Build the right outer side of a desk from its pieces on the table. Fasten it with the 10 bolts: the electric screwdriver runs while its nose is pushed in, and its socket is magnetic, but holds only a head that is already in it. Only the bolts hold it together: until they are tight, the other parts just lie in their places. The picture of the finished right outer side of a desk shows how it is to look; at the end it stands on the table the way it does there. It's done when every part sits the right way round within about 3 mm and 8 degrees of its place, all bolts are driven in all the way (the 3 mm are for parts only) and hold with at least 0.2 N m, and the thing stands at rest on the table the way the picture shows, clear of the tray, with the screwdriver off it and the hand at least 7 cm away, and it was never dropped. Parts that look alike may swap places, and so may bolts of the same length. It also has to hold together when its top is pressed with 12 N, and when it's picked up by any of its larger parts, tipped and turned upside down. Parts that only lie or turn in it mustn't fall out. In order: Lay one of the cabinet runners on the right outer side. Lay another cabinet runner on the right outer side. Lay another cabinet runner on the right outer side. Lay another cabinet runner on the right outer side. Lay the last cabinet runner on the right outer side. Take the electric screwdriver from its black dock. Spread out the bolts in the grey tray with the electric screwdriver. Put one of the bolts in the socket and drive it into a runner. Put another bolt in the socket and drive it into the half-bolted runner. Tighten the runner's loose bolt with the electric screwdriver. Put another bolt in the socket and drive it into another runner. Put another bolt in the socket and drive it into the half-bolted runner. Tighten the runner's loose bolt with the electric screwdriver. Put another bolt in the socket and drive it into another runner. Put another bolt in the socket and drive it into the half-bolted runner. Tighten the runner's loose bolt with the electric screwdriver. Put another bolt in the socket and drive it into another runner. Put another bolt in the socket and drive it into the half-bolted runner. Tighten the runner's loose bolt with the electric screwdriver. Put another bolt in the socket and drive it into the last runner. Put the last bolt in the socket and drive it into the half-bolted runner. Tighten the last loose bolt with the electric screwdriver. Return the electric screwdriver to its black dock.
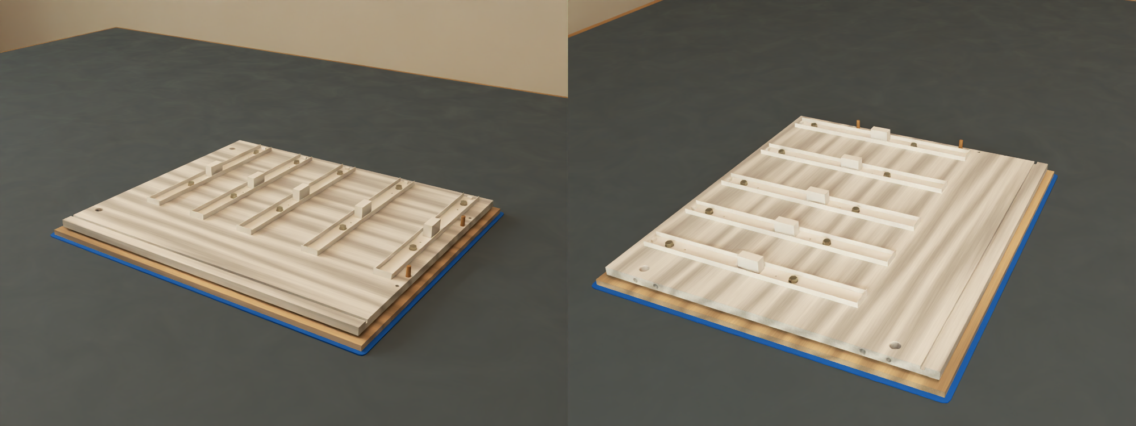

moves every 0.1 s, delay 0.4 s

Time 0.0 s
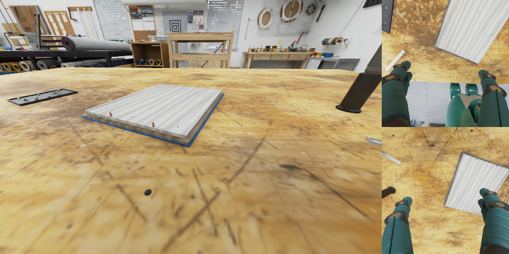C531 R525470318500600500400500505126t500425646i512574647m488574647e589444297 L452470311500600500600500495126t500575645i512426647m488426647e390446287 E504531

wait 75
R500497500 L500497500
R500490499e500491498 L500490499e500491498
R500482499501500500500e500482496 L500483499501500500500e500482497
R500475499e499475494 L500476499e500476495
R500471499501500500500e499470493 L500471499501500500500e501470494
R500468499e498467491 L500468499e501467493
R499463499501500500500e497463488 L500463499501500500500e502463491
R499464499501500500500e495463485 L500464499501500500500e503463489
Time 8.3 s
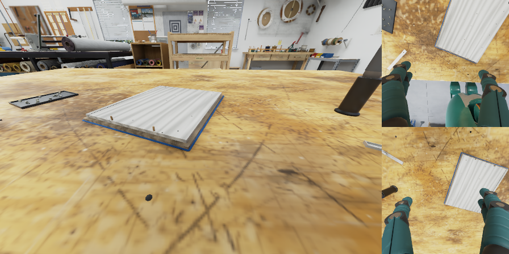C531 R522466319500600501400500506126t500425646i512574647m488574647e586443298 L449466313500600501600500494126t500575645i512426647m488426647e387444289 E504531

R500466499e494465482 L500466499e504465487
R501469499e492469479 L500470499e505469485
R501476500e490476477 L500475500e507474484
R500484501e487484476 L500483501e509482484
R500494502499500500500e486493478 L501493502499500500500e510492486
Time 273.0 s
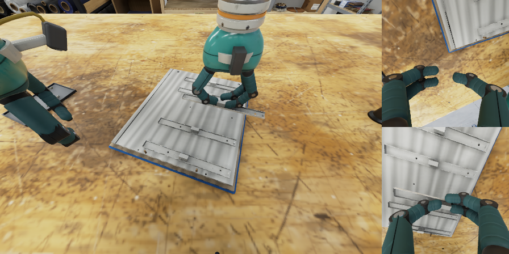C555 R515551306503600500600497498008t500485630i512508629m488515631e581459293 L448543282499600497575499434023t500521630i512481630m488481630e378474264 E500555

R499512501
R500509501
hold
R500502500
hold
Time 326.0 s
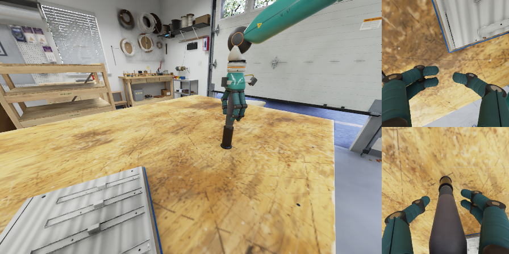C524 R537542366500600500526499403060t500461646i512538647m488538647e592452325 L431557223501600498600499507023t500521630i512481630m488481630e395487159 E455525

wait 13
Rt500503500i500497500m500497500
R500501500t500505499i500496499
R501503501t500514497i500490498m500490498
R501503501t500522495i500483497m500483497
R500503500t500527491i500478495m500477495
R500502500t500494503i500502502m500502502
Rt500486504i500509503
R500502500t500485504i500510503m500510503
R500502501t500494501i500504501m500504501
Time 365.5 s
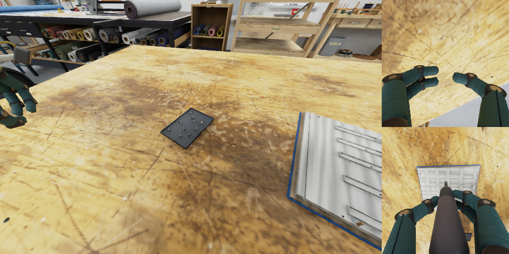C545 R616509272500600502447502415021t500481643i512520645m488520646e629439198 L407549303499600498555499417023t500521630i512481630m488481630e364451257 E515545

R450506517501485500500
R448505517501485500500e484500542
R449505518501486499500
R452506519501486499500
R453506518501485499500
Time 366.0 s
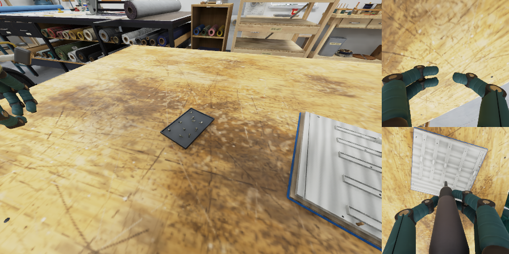C545 R589513282501600503472503404021t500481643i512520646m488520646e626439217 L407549303499600498555499417023t500521630i512481630m488481630e364451257 E515545

R453508515501485500500e473503537
R451507515501486500500
R449506516501485499500
R448508515501485499500
R449507514502486499500
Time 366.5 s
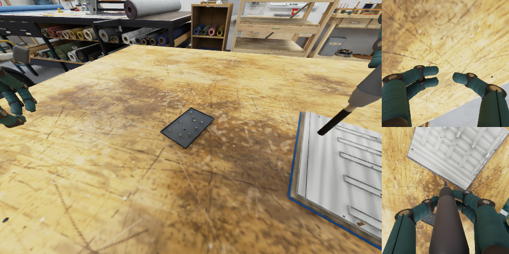C545 R560514296501600504498505400021t500481643i512520646m488520646e613438243 L405546310499600498554499416023t500521630i512481630m488481630e362448265 E515545

R450506514501486499500
R450506515501485499500e457505527
R450506516501485499500
R451507517501486499500
R456508516501487499500
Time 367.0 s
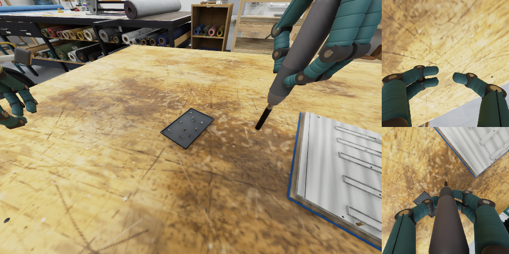C545 R535521299501600507526506404021t500481643i512520646m488520646e597444259 L407549303499600498555499417023t500521630i512481630m488481630e364452257 E515545

R463511515501489499500
R476512510501493500500
R488512504501496500500
R497510501
R500509500
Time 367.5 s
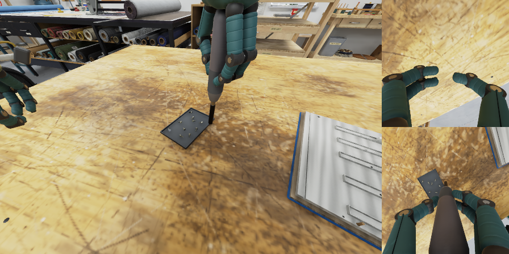C545 R510526308502600508551505414021t500481643i512520646m488520646e573449271 L407549303499600498555499417023t500521630i512481630m488481630e364451257 E515545

R500507500
R500504500
hold
hold
hold
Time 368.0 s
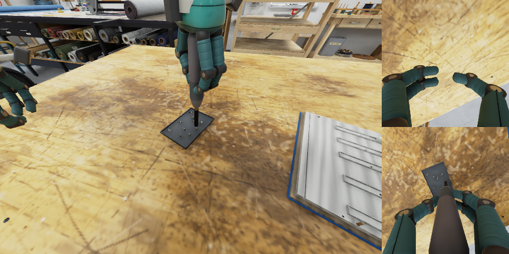C545 R503532311502600509557506418021t500481643i512520646m488519646e566454274 L407549303499600498555499417023t500521630i512481630m488481630e364451257 E515545

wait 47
R500500500
R500501501m500482493
R500502501
R500503500
R500503500
R500502500
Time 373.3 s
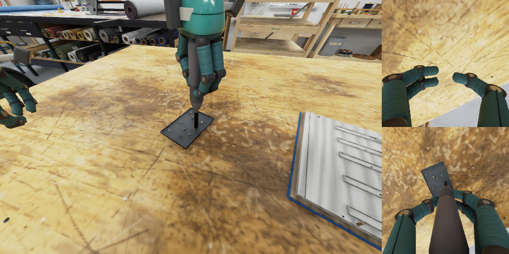C545 R503533311502600509557506418021t500481643i512520646m488519646e566454274 L407549303499600498555499417023t500521630i512481630m488481630e364451257 E515545

hold
R499501501
R498500504
R497500507
R497500508
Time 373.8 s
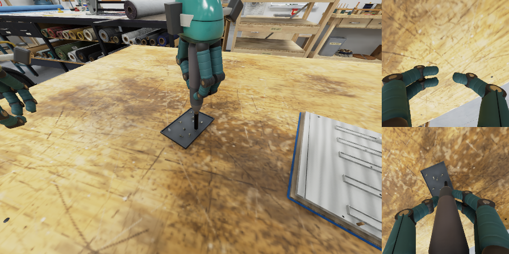C545 R503535311502600509557506418021t500481643i512520646m488519646e565455274 L407549303499600498555499417023t500521630i512481630m488481630e364451257 E515545

R497499508
R498499506
R499499504
R499499502
hold
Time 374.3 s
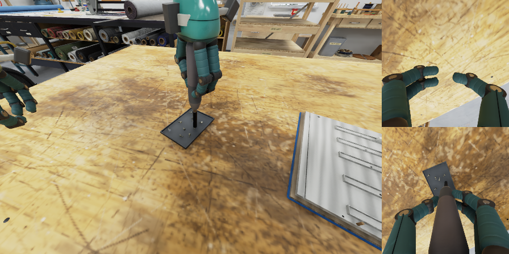C545 R502535313502600509557506418021t500481643i512520646m488520646e563456274 L407549303499600498555499417023t500521630i512481630m488481630e364451257 E515545

R500498500
R501497500
R501494501
R500492501
R500492500
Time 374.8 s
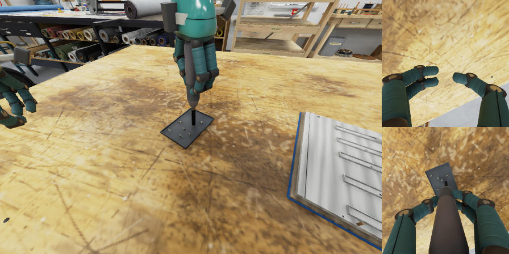C545 R501535315502600509557506418021t500481643i512520646m488519646e562457274 L407549303499600498555499417023t500521630i512481630m488481630e364451257 E515545

R500493500
hold
hold
hold
hold
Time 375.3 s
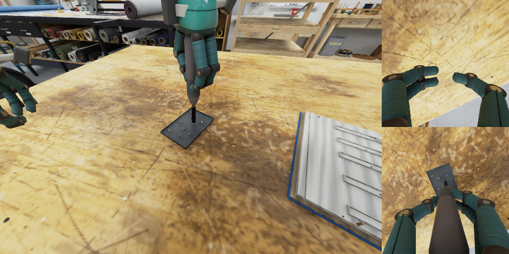C545 R501532316502600509557506418021t500481643i512520646m488519646e562455274 L407549303499600498555499417023t500521630i512481630m488481630e364451257 E515545

hold
Ri500479491
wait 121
R499499500
R497499501
R493499502
R485499503
R479500504
R480501504
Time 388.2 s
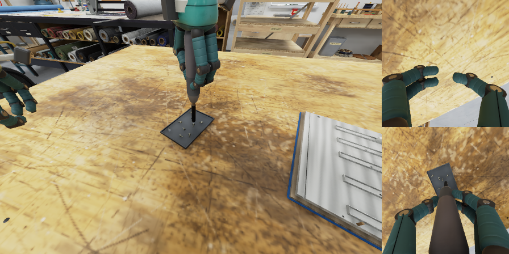C545 R501532316502600509557506418021t500481643i512520646m488519646e562455274 L407549303499600498555499417023t500521630i512481630m488481630e364451257 E515545

R485502503
R492503501
R497504500
R500503500
R500501501
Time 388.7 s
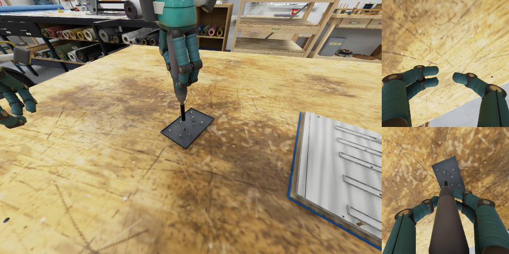C545 R493532317502600508557506418021t500481643i512520646m488519646e554456275 L407549303499600498555499417023t500521630i512481630m488481630e364451257 E515545

R500501501
R500502500
R501502500
hold
R502500500
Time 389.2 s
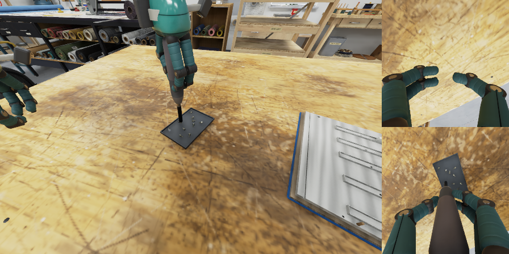C545 R491534318502600509557506418021t500481643i512520646m488519646e552458275 L407549303499600498555499417023t500521630i512481630m488481630e364451257 E515545

R503500499
R505500499500501500500
R506499500
R507499500500501500500
R507499499500501500500
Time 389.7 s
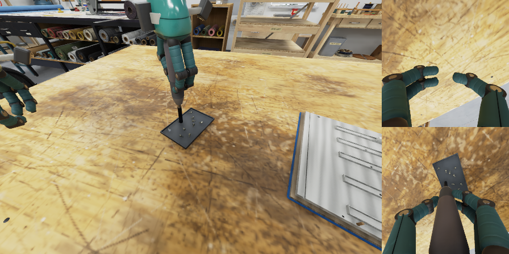C545 R491535318502600509557506418021t500481643i512520646m488519646e552458275 L407549303499600498555499417023t500521630i512481630m488481630e364451257 E515545

hold
R502499499
hold
hold
R500498500
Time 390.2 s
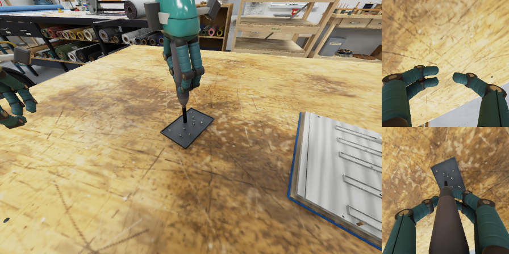C545 R495535318502600509555507417021t500481643i512520646m488519646e555458275 L407549303499600498555499417023t500521630i512481630m488481630e364451257 E515545

R500496501
R500494501
R500492500
R500492500
R500493500
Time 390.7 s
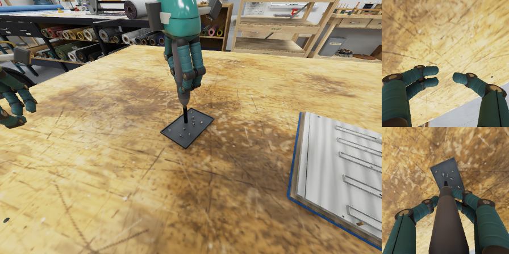C545 R495535318502600509555506417021t500481643i512520646m488519646e556458275 L407549303499600498555499417023t500521630i512481630m488481630e364451257 E515545

R500495500
hold
hold
hold
hold
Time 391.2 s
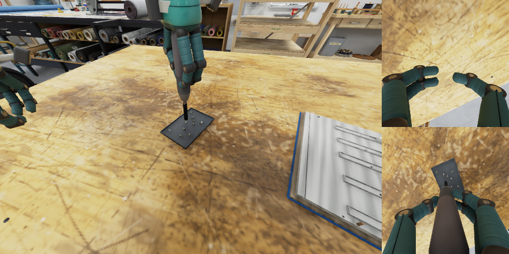C545 R495531318502600509555506417021t500481643i512520646m488519646e556456275 L407549303499600498555499417023t500521630i512481630m488481630e364451257 E515545

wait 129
R500499501
R501499503
R503499509
R505500517
R507501522
R508500523
R507500518
R504501512
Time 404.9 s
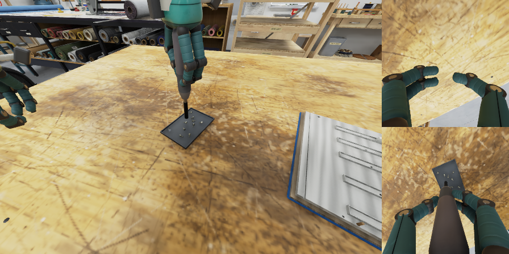C545 R496531320502600509555506417021t500481643i512520646m488519646e556456275 L407549303499600498555499417023t500521630i512481630m488481630e364451257 E515545

R501503506
R500504502
R500503499
R501501499
R501501500
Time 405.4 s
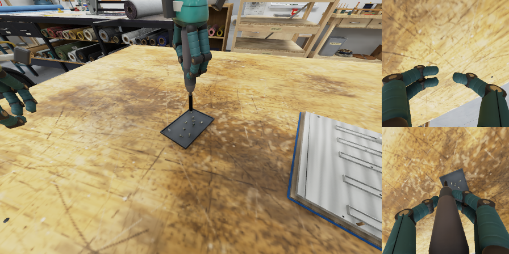C545 R499532330502600509555506417021t500481643i512520646m488519646e552459275 L407549303499600498555499417023t500521630i512481630m488481630e364451257 E515545

R500503501
hold
R499500499
R500500499500499500500
R502500499500497500500
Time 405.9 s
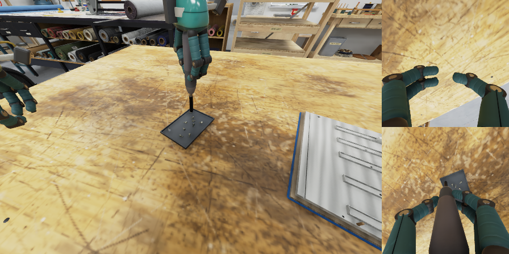C545 R499534330502600509555506417021t500481643i512520646m488519646e552460275 L407549303499600498555499417023t500521630i512481630m488481630e364451257 E515545

R504500498500491499500
R505500497499484498500
R507500496499478498500
R509500496499475498500
R510500496499474497500
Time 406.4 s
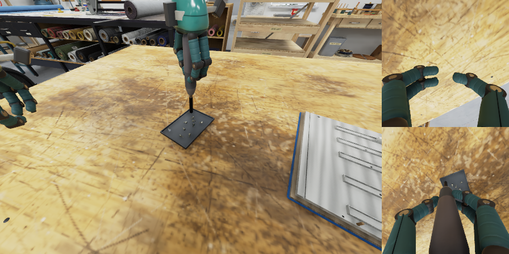C545 R499535330502600509557507418021t500481643i512520646m488519646e552461275 L407549303499600498555499417023t500521630i512481630m488481630e364451257 E515545

R510500496499475497500
R509500495499476497500
R509499496499478497500
R506499497499483498500
R503500498500490499500
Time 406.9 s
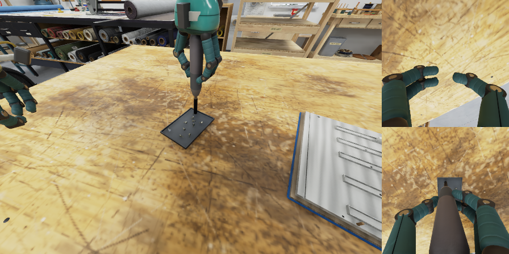C545 R503535328502600509584503446021t500481643i512520646m488519646e557460275 L407549303499600498555499417023t500521630i512481630m488481630e364451257 E515545

R501500499500496500500
hold
R500499500
R499497500
R500495500
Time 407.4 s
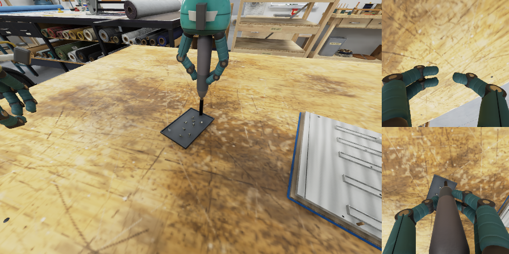C545 R507535326503600509598500478021t500481643i512520646m488519646e562460275 L407549303499600498555499417023t500521630i512481630m488481630e364451257 E515545

R500493500
R501492500
R501492500
hold
hold
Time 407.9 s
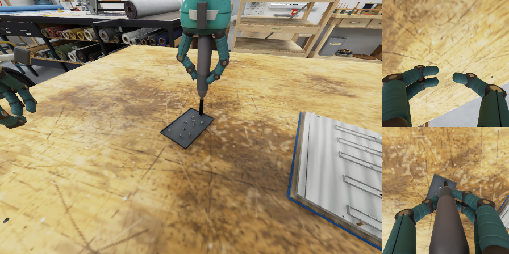C545 R507534326502600509598500479021t500481643i512520646m488519646e562459275 L407549303499600498555499417023t500521630i512481630m488481630e364451257 E515545

hold
hold
hold
hold
hold
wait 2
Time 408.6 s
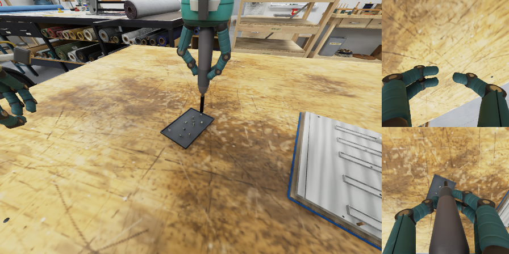C545 R507532326502600509598500479021t500481643i512520646m488519646e562458274 L407549303499600498555499417023t500521630i512481630m488481630e364451257 E515545

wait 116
R498499499m500483494
R495499497
R489500494
R485500492
R486501493
R491502496
R495503498
R498504499
R500502500
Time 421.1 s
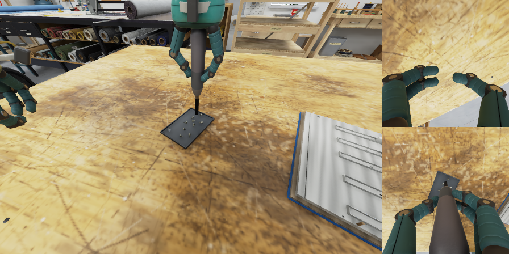C545 R502532324502600509598500479021t500481643i512520646m488519646e560458275 L407549303499600498555499417023t500521630i512481630m488481630e364451257 E515545

R501501501
R500501501
R500502500
R499502500
R500501500500499500500
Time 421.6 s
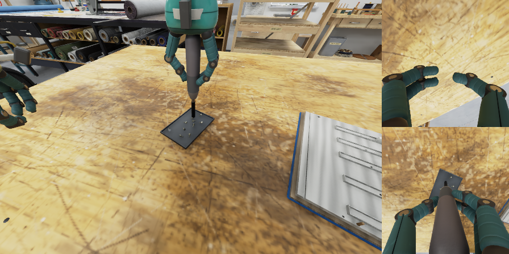C545 R501534323502600509598499479021t500481643i512520646m488519646e558459275 L407549303499600498555499417023t500521630i512481630m488481630e364451257 E515545

R500500501500497499500
R501500502500493499500
R503500504499487499500
R504499506499483498500
R503499505500485498500
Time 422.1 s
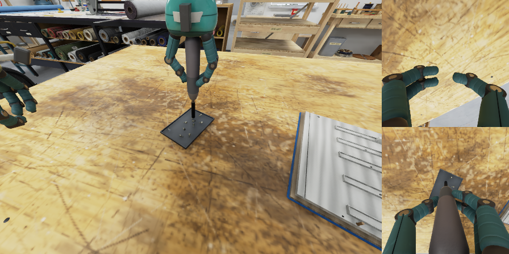C545 R501535323502600509598499480021t500481643i512520646m488519646e558460275 L407549303499600498555499417023t500521630i512481630m488481630e364451257 E515545

R501500503500491499500
R501500501500496500500
hold
R500498500
R500496501
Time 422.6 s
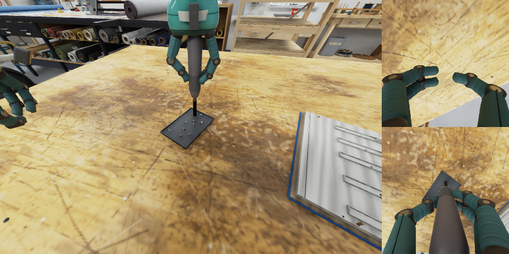C545 R502535325503600509600497503021t500481643i512520646m488519646e557460275 L407549303499600498555499417023t500521630i512481630m488481630e364451257 E515545

R499494501
R499493500
R500493500
R501493500
hold
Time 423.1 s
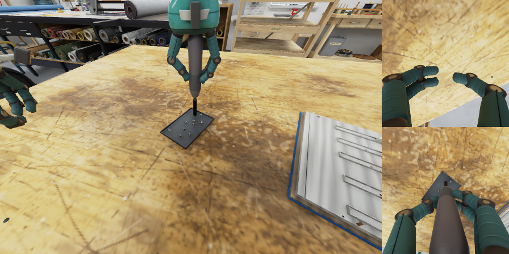C545 R502534326503600509600497505021t500481643i512520646m488519646e557460275 L407549303499600498555499417023t500521630i512481630m488481630e364451257 E515545

hold
hold
hold
hold
hold
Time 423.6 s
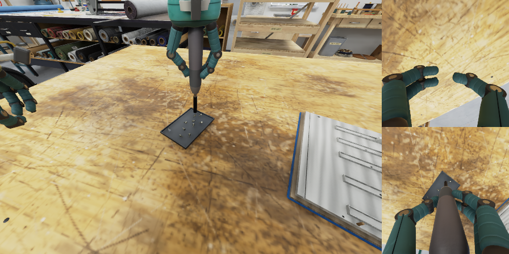C545 R502532326503600509600497505021t500481643i512520646m488519646e558459275 L407549303499600498555499417023t500521630i512481630m488481630e364451257 E515545

hold
hold
hold
hold
hold
hold
hold
hold
hold
hold
hold
hold
hold
hold
hold
hold
hold
hold
hold
hold
hold
hold
hold
hold
hold
hold
hold
hold
hold
hold
Rm500482493
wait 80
R499499497
R499499493
R498498486
R496498479
R494498474e507491498
R494499472
R494500471
R495502472
R496502480
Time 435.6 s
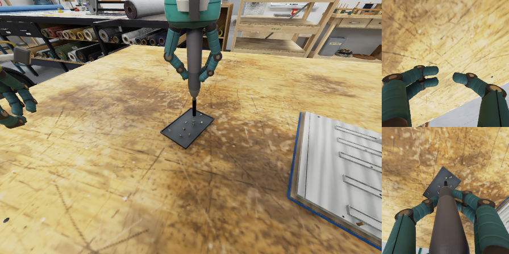C545 R501532320503600509600497505021t500481643i512520646m488519646e560457275 L407549303499600498555499417023t500521630i512481630m488481630e364451257 E515545

R497503487
R498503494
R499503498
hold
R500501499
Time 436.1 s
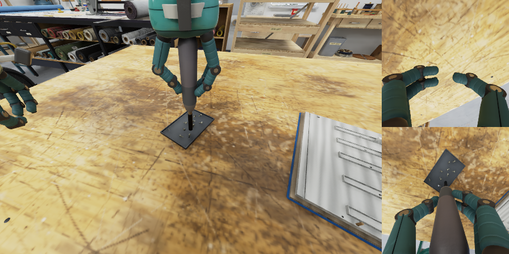C545 R498533306503600509600497505021t500481643i512520646m488519646e563455274 L407549303499600498555499417023t500521630i512481630m488481630e364452257 E515545

R500501499
R500502499
R500502500
hold
R500500501
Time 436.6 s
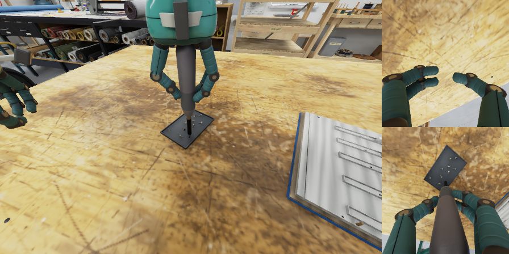C545 R498534305503600509600497505021t500481643i512520646m488519646e563455274 L407549303499600498555499417023t500521630i512481630m488481630e364452257 E515545

R500500502
R501500505
R502500508500501500500
R502499510
R502499511
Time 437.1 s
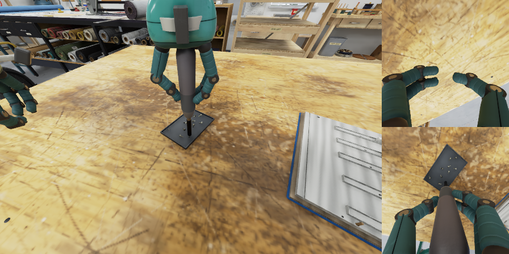C545 R498535305503600509600497505021t500481643i512520646m488519646e563456274 L407549303499600498555499417023t500521630i512481630m488481630e364452257 E515545

R501500511
R501500509
R500500505500501500500
R500500503
hold
